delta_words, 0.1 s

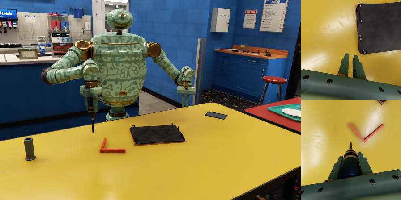R -289 442 1210, 0 100 -2, 87 -1 -48, 36. L 239 505 1506, -4 97 -25, -99 0 12, 12. Base. Camera 661, 1 30 95, 100 -3 0

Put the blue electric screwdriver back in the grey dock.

R left 44 up 10 near 23 cw 15 close 36 L right 0 B500500500
